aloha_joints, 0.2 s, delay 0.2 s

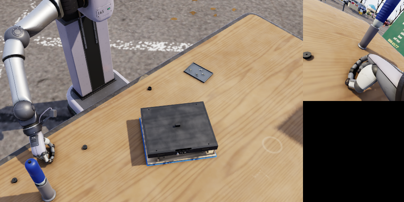R joints 95 76 58 58 -60 -29 16, 526 -550 761, 21 32 -92, 77 -64 -5, 6, tips 14 26 90, 15 51 92, 5 37 57, -8 35 51. Torso joints 660. Base. Camera 1203 -682 1788, -47 43 -77, 66 75 1
[1.658, 1.330, 1.017, 1.006, -1.049, -0.513, 0.286, 0.07, 0.014, 0.026, 0.090, 0.015, 0.051, 0.092, 0.005, 0.037, 0.057, -0.008, 0.035, 0.051, 0.660, 0.000, 0.000, 0.000]

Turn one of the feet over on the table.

[1.491, 1.342, 1.161, 0.934, -0.666, -0.507, -0.015, 0.04, 0.015, 0.028, 0.090, 0.015, 0.048, 0.091, 0.005, 0.037, 0.058, -0.008, 0.035, 0.051, 0.660, 0.000, 0.000, 0.000]
